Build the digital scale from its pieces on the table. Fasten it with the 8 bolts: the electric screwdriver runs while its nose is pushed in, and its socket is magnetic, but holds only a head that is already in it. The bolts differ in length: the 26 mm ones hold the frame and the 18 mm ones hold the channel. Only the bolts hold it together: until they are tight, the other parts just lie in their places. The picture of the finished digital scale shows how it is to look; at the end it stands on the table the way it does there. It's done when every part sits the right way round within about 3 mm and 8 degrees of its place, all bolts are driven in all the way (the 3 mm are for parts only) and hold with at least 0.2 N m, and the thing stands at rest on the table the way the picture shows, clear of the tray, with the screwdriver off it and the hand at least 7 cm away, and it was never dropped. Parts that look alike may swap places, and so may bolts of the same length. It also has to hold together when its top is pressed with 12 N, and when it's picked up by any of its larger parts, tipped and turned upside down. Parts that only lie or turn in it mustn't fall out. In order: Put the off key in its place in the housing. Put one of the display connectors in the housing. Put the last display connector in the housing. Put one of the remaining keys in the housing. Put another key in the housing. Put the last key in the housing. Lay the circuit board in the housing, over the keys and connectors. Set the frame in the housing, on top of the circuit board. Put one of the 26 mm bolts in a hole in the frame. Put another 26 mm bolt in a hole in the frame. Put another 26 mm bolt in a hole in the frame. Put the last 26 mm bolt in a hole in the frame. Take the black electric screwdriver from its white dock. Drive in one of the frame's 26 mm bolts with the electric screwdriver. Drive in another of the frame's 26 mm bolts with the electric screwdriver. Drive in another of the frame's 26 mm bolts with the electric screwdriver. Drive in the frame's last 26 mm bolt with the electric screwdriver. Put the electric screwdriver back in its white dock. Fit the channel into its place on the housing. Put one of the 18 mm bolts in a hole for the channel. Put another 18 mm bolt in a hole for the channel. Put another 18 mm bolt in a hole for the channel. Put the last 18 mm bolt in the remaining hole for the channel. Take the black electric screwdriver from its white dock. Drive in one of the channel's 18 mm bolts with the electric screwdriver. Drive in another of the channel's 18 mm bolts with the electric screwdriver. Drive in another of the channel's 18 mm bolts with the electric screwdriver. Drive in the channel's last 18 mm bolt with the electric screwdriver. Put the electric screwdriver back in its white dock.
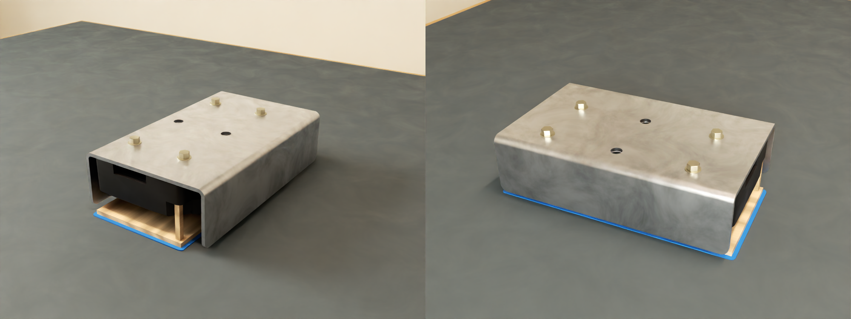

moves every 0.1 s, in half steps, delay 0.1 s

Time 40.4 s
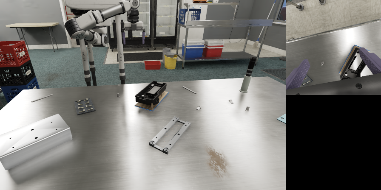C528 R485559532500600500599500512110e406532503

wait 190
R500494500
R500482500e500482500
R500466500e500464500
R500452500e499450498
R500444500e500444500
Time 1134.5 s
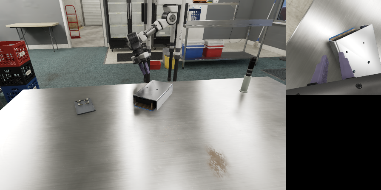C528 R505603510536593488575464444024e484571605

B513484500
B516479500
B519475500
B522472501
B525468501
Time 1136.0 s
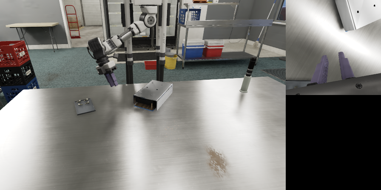C528 R456603461536593488575464444024e435571556

B533458501
B531460500
B529463500
B527466500
B524470501
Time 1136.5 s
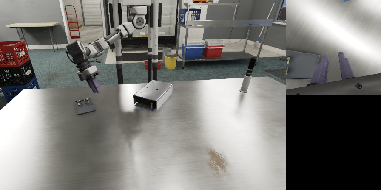C528 R438603443536593488575464445024e416571538

B521473500
B518477500
B514482500
B510487501
B507492500
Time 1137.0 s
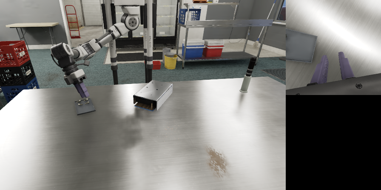C528 R428603433536593488575464445024e407571528

B503496500
hold
hold
hold
hold
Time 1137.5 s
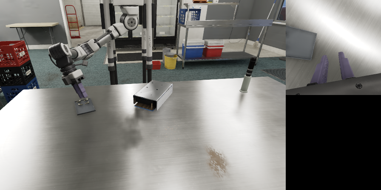C528 R427603432536593488575464445024e406571527

hold
hold
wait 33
R499492503502502499500
R494468510507506496500
R486444521513510495500e484466495
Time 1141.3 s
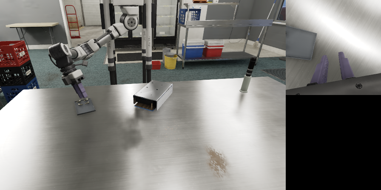C528 R427602433536592488574464443024e405570527

R475432533521518505500e464432505
R467434544522522520500e450404517
R465458550520520535500e449398527
R466484552518518534500e459410530
R467498549517516502500e475450533
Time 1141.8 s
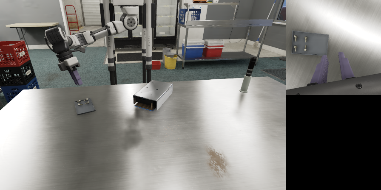C528 R420588443520598499568485428024e395549531

R469502545516514469500e485490532
R473514539517514451500e492508524
R475526531521514449500
R477552525524516456500e511534494
R482578525528516463500e514530484
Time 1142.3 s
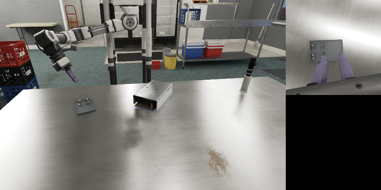C528 R412591453548587510552481417024e393551536

R482594523531516473500e516522474
R485596519532516483500
R489592514528512490500
R493584513524510494500
R498566510514506497500
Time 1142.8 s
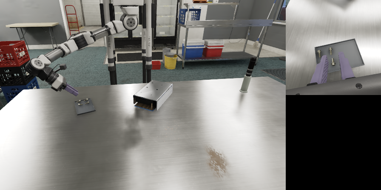C528 R409615458566571524538496408024e400559527

R503546505506504499500
R502522504
R501508502
hold
hold
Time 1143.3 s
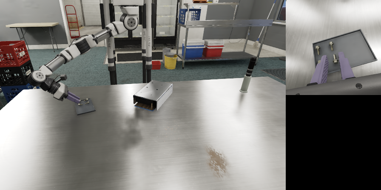C528 R409623459567569525535500406024e401562526

hold
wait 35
R500502500
R502510499
R504518500
R504518500500498500500e503500494
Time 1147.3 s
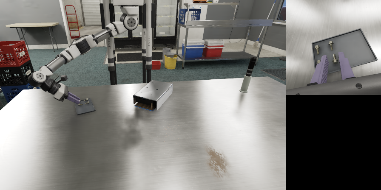C528 R409625459567569525535500406024e402562526

R503516501
R503510501
R503508501500500500485
hold
R500502500
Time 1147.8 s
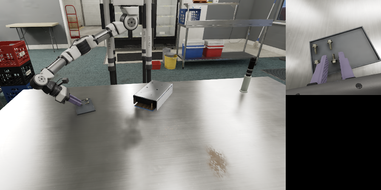C528 R410628459567569526536500407024e402563525

hold
hold
hold
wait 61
R500492500
R502472499497500504500
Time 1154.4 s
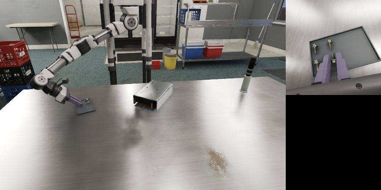C528 R410627459567569526536500407013e402563525

R504450498492496506500
R507432496480492513500
R512420492468488521500e459462564
R517414489461484529500
R527422483457480534500
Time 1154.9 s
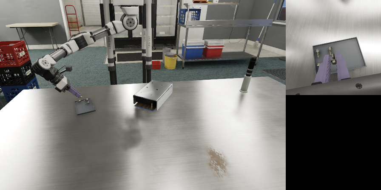C528 R412610458553583515545487411013e394555538

R540446473455478535500
R549472463459480535500
R547494464468482530500e496488502
R539506471477488521500
R521506484489494510500
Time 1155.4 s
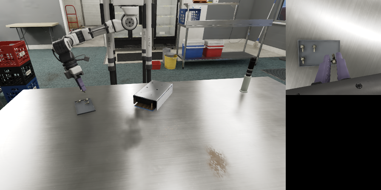C528 R423603450527596493564476427013e391550543

R506502495496498502500
hold
hold
hold
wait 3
B499503500
